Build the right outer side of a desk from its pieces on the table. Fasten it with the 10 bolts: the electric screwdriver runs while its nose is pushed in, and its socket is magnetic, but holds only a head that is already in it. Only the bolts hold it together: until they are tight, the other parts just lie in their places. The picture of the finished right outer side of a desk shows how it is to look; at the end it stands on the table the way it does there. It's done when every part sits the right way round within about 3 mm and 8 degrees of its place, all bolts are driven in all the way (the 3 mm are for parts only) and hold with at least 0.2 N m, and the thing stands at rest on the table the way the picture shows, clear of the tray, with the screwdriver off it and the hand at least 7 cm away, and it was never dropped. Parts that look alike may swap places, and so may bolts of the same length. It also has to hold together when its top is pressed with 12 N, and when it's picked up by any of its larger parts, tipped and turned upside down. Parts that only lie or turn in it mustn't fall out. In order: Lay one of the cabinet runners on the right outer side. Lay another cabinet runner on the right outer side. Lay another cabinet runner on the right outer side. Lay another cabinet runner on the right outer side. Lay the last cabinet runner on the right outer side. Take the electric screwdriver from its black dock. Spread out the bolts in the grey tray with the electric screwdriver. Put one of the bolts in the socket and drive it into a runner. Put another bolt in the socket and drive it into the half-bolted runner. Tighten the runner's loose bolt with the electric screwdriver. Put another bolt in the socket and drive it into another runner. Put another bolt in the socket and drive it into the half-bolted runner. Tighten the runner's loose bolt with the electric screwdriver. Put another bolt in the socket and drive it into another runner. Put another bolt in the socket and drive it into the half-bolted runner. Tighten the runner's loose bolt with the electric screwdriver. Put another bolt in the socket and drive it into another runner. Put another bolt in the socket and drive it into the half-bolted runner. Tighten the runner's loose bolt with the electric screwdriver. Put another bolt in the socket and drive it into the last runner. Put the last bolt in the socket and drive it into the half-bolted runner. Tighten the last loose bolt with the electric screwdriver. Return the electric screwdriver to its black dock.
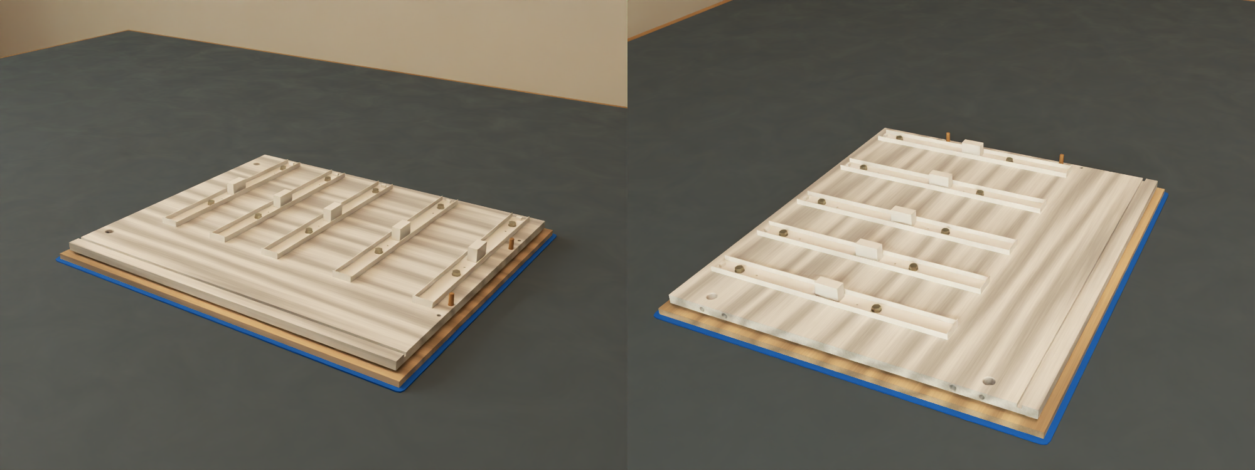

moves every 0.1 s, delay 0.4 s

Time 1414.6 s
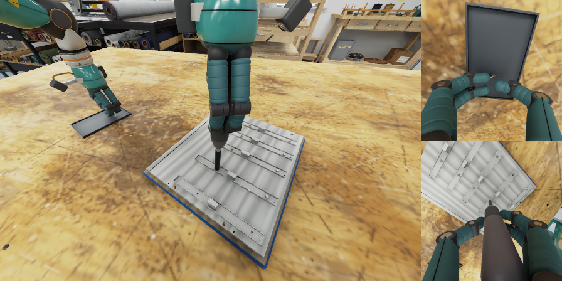C545 R502532295500600494517495402021t500482643i512521645m488518645e570453275 L416566349500600500416500554007t500512629i512489631m488489631e386475288 E515545

hold
hold
hold
R500499500
R500496500
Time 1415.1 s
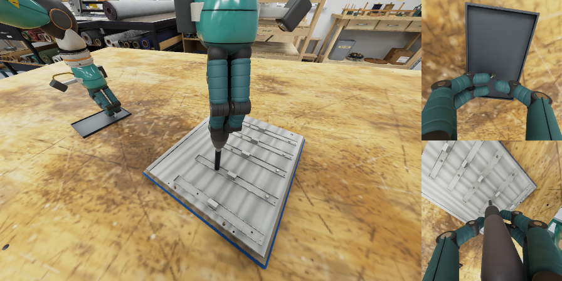C545 R502532295500600494517494402021t500482643i512521645m488518645e570453275 L416566349500600500416500554007t500512629i512489631m488489631e386475288 E515545

R501490500
R502482499
R508483494
R517491487e517489494
R527497481
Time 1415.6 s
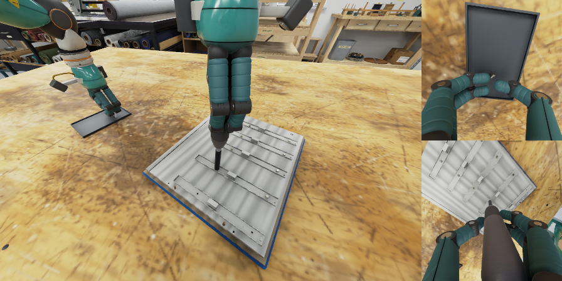C545 R502531295500600494517494402021t500482643i512521646m488518646e571452275 L416566349500600500416500554007t500512629i512489631m488489631e386475288 E515545

R535500476
R538501475499500499500
R535502476
R526502482
R515504489
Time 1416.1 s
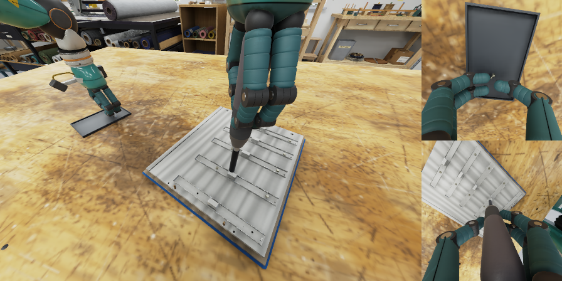C545 R511526288500600495517495402021t500482643i512521646m488518646e578447272 L416566349500600500416500554007t500512629i512489631m488489631e386475288 E515545

R506506495
R502506499
R500504501
hold
R500500500
